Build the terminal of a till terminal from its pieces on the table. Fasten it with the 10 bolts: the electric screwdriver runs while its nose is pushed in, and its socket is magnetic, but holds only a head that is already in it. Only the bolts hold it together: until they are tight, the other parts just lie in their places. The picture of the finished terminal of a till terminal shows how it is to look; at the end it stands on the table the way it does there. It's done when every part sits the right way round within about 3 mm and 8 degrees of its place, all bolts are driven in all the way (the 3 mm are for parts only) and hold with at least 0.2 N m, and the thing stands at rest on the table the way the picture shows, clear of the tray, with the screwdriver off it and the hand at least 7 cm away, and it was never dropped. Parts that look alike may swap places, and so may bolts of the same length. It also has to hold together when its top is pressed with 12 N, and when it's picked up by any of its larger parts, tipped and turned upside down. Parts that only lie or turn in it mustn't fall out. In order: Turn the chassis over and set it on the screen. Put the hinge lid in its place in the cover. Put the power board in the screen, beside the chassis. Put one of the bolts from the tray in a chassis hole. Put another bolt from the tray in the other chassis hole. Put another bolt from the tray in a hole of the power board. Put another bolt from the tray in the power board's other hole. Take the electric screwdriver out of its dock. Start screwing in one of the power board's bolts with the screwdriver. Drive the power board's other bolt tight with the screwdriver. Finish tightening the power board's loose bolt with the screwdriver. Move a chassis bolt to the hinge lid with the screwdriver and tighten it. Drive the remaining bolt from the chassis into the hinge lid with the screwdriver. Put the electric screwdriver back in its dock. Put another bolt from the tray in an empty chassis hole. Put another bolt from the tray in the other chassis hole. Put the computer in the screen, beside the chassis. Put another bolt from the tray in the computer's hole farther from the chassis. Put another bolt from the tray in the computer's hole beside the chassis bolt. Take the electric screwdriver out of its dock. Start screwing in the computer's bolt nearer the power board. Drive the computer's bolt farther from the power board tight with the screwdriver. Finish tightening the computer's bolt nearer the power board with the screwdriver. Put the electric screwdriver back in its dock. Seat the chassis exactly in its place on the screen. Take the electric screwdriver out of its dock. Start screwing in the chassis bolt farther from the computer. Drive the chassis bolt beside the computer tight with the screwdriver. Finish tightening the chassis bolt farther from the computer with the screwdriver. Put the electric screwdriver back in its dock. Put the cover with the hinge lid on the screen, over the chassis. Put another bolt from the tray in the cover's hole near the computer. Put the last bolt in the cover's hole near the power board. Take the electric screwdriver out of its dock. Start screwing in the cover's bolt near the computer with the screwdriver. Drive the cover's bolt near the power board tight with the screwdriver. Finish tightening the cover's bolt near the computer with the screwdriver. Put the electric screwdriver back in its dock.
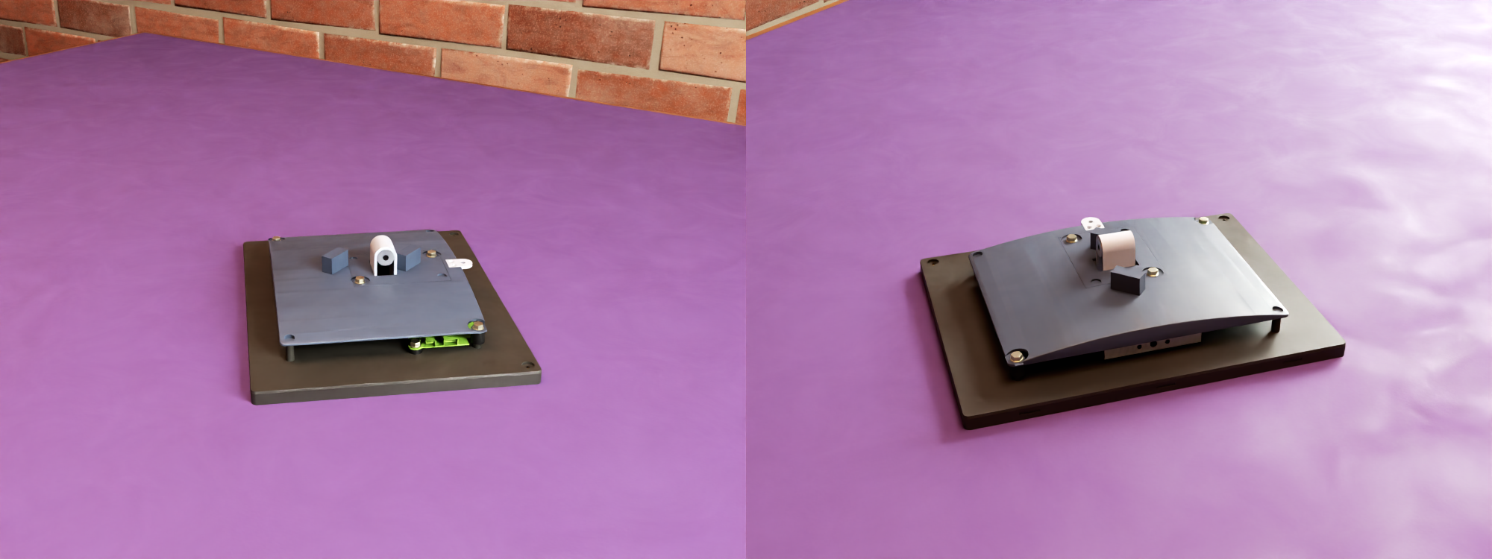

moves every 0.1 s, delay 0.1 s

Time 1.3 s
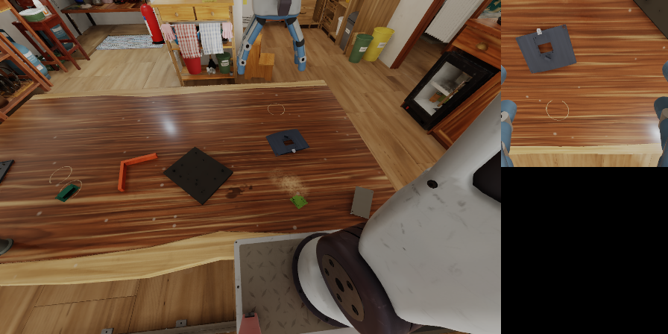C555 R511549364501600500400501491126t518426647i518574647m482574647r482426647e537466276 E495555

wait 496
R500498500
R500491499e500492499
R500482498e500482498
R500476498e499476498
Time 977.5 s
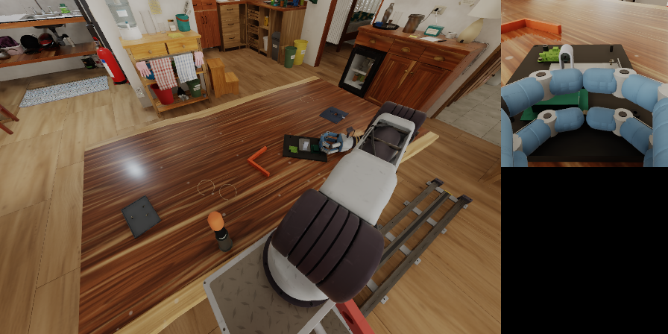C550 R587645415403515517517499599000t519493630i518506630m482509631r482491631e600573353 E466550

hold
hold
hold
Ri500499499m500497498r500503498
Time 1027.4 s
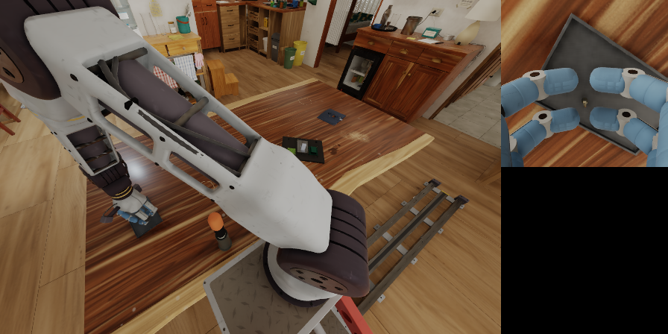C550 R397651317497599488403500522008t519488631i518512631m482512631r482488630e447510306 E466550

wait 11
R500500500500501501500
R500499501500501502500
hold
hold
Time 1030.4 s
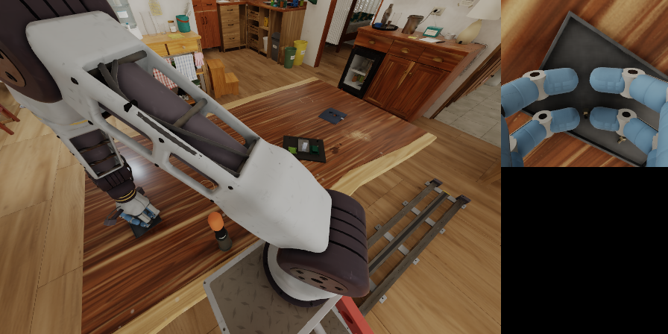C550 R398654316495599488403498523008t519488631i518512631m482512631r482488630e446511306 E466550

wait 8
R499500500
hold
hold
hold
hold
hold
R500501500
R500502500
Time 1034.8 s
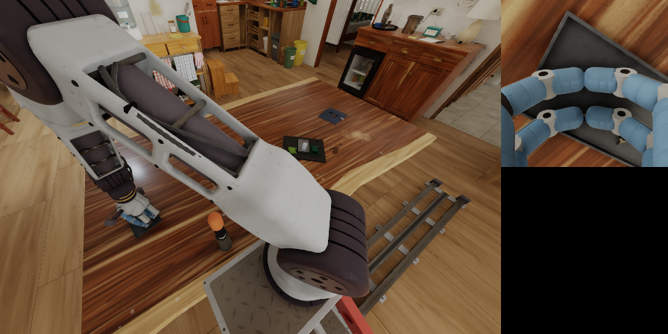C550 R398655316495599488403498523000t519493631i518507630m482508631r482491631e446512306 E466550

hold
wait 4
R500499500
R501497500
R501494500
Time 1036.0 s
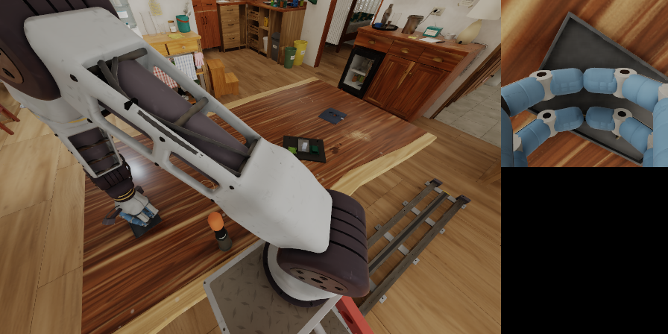C550 R398652316495599488403498523000t519493630i518507630m482508631r482491631e447510306 E466550

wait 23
R500497500
R500493501
R501488501
R501485501
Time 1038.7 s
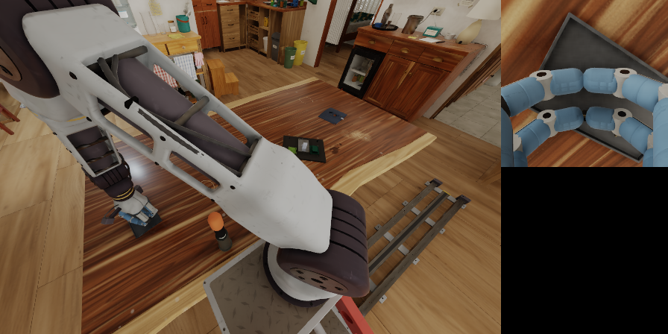C550 R398650317495599488403498523000t519493630i518507630m482508631r482491631e448508306 E466550

R501486500
R500489500
R500494499
hold
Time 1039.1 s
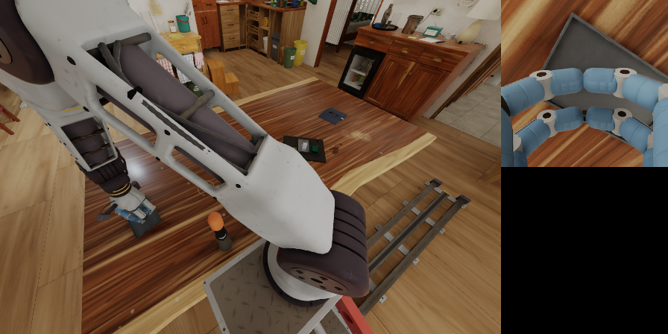C550 R398645317495599488403498523000t519493630i518507630m482508631r482491631e451505305 E466550

hold
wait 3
B500505500
B501513500
B501523500
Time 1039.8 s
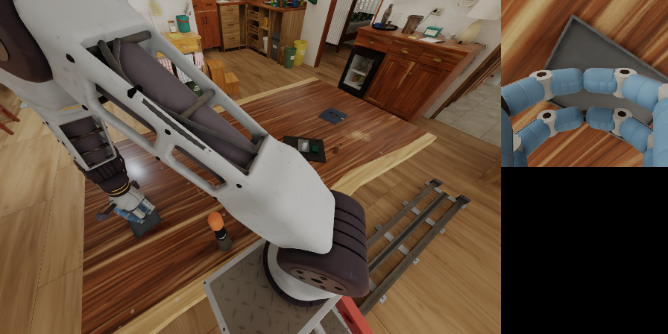C550 R398645316495599488403498523000t519493630i518507630m482508631r482491631e450505305 E466550

B501532500
B502540500
B502548501
B502555501
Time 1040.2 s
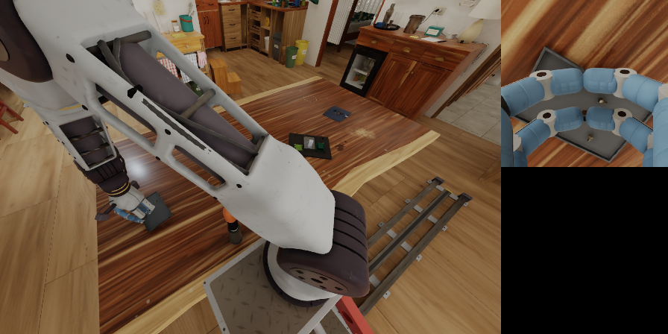C550 R398645316495599488403498523000t519493630i518507630m482508631r482491631e448505303 E466550

B503561500
B503565500
B503569500
B503571501
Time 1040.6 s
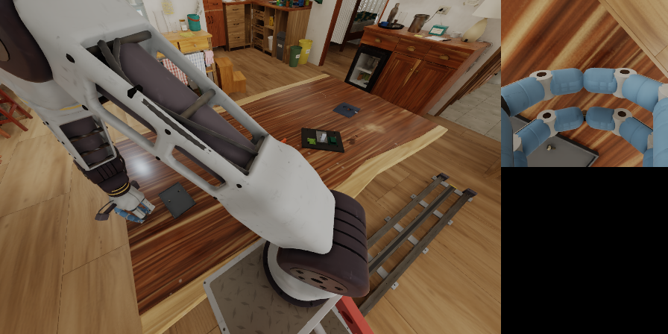C550 R398645316495599488403498523000t519493630i518507630m482508631r482491631e447505303 E466550

B503572501
B503572501
B504571500
B504568500
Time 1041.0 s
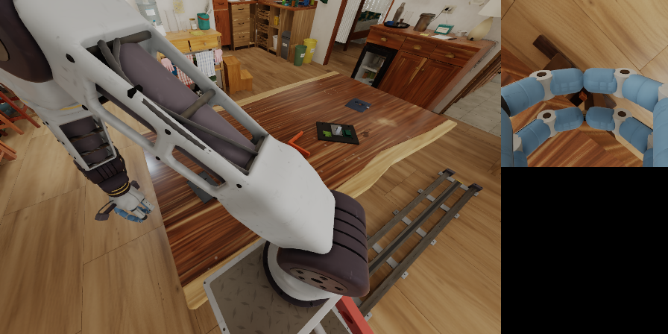C550 R398645316496599488403498523000t519493630i518507630m482508631r482491631e447505303 E466550

B503564500
B502559501
B502553501
B502546500
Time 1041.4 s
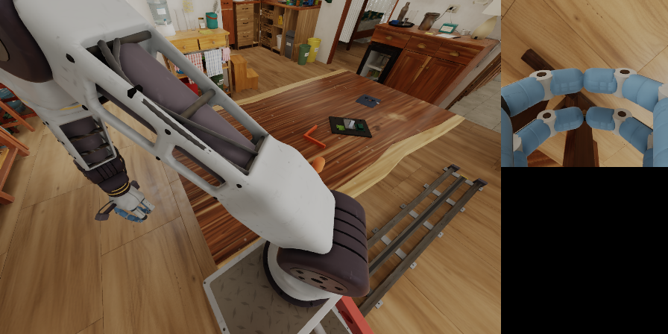C550 R398645316496599488403498523000t519493630i518507630m482508631r482491631e448505303 E466550

B502538500
B502530500
B501521500
B500511500
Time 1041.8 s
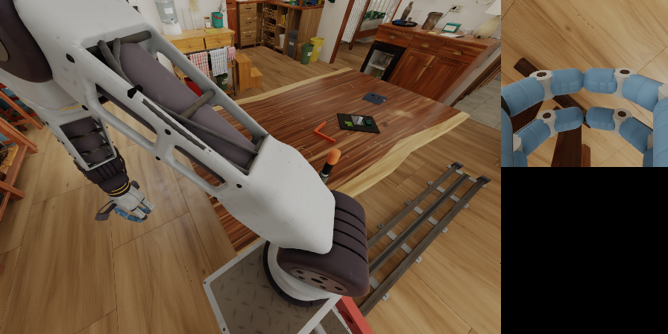C550 R398645317496599488403498523000t519493630i518507630m482508631r482491631e451505305 E466550

hold
hold
hold
hold
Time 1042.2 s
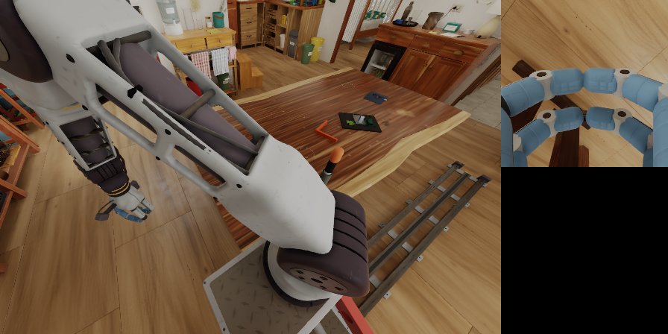C550 R398645316495599488403498523000t519493630i518507630m482508631r482491631e451505305 E466550

hold
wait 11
R500495500
R501487501
R506478504
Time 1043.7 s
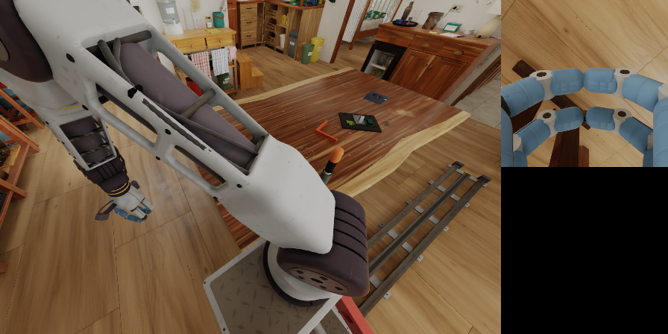C550 R398644316495599488403498523000t519493630i518507630m482508631r482491631e452503304 E466550

R513472508499502500500
R522474513499504501500
R530481516498506501500
R534489518497509502500
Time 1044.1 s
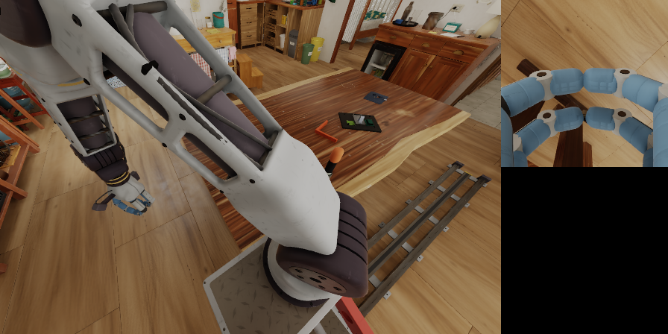C550 R405633321494599487404497527000t519493630i518507630m482508631r482491631e461495306 E466550

R535494520497511502500
R535497520497512503500
R536498520496513503500
R536498519496513503500
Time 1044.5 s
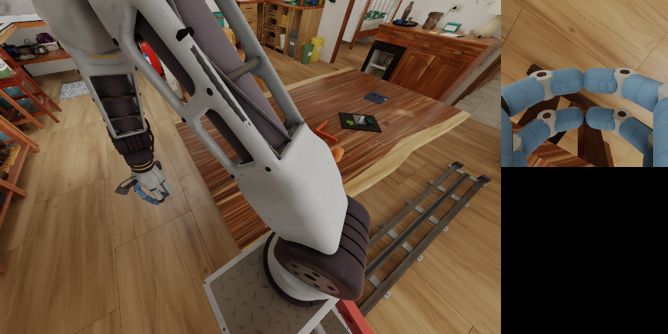C550 R419631328487598484409495542000t519493630i518507630m482508631r482491631e472490312 E466550

R535498520497513503500
R535499520497513504500
R536499520497513504500
R537499521497513504500
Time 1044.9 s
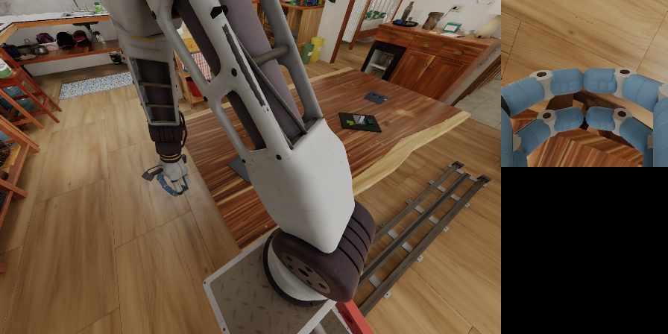C550 R434630336479596482419493559000t519493630i518507630m482508631r482491631e482487318 E466550

R538500523497513504500
R539501523497513504500
R538500521498513504500
R538500521498513504500
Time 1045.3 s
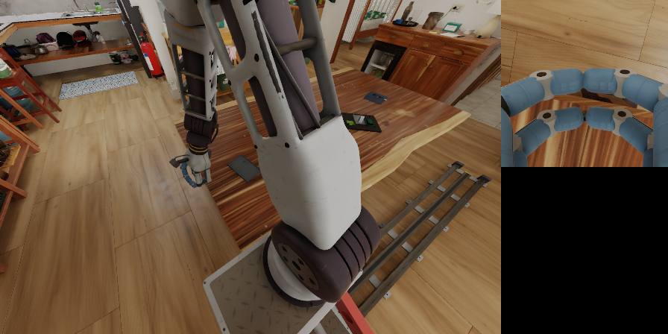C550 R447630345471594482431492572000t519493630i518507630m482508631r482491631e490485324 E466550

R538500521498513505500
R538500522498513505500
R537499522498513505500
R537499522499513505500
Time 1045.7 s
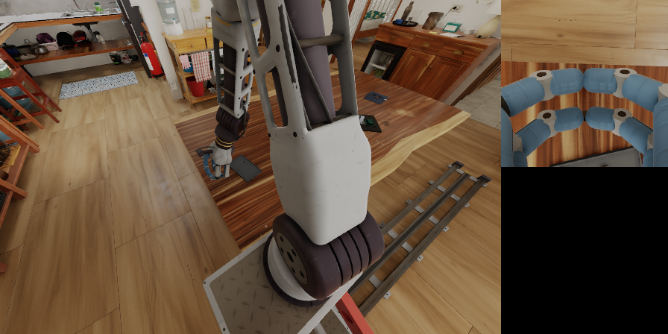C550 R465630355460591487448489585000t519493630i518507630m482508631r482491631e506485332 E466550

R537499521499513505500
R538500521499513505500
R537501521499513505500
R537500520499513505500
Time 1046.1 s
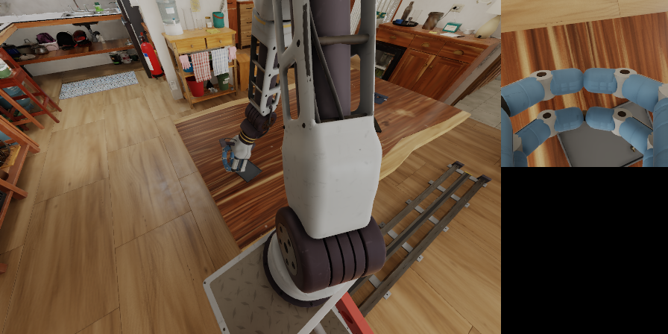C550 R478629363452587493464488592000t519493630i518507630m482508631r482491631e515486335 E466550

R537498520499513505500
R537498521500513505500
R536499521500513505500
R537498522500513505500
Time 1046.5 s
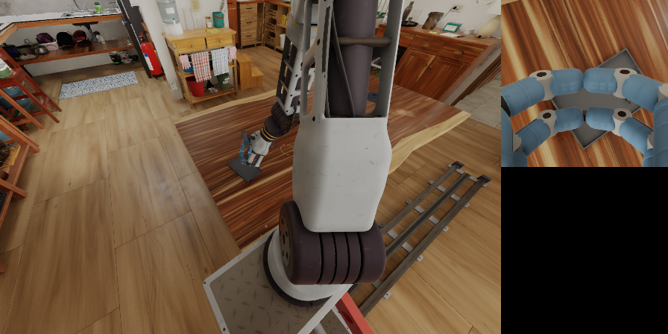C550 R494629371445583502483487598000t519493630i518507630m482508631r482491631e528487339 E466550

R539497523501513505500
R538498522501513506500
R537500522501513506500
R538500522501513505500
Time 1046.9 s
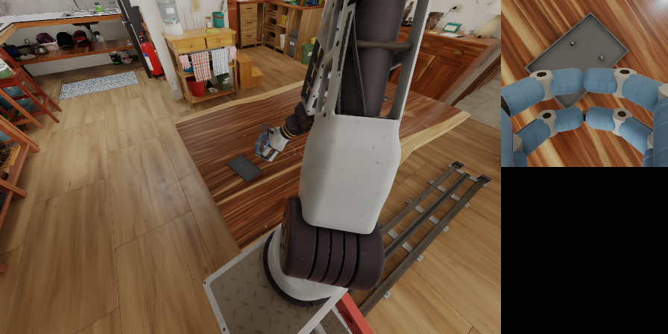C550 R509628381439578513503486599000t519493630i518507630m482508631r482491631e541490341 E466550

R539499522501513505500
R540500521502513505500
R541500520502513505500
R540501519502513506500
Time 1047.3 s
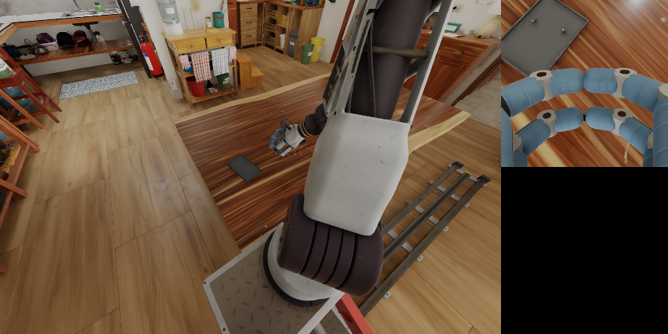C550 R528627391437572528525485596000t519493630i518507630m482508631r482491631e556495342 E466550

R539501519502513505500
R539501520502513505500
R539500522503513505500
R539500521503514505500
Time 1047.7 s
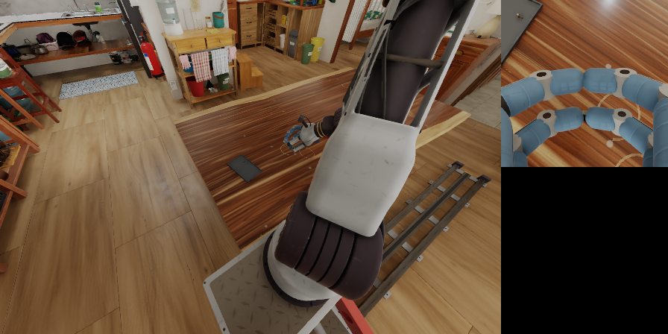C550 R544627400438566541543485589000t519493630i518507630m482508631r482491631e567500342 E466550

R539498519503514505500
R539498518503514505500
R538498518503513504500
R538498518504513504500
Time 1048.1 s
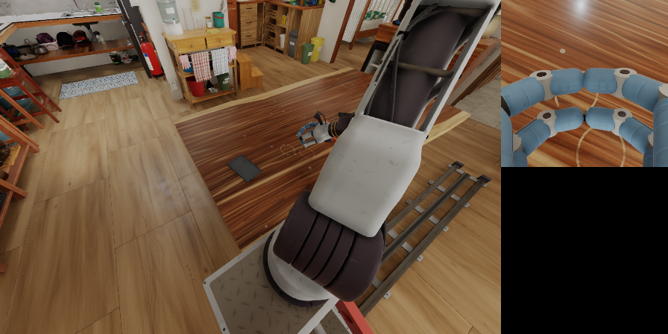C550 R561627409443560556561486578000t519493630i518507630m482508631r482491631e575504341 E466550

R540499519504514504500
R541500518504514505500
R540501518504513504500
R539500519504514504500
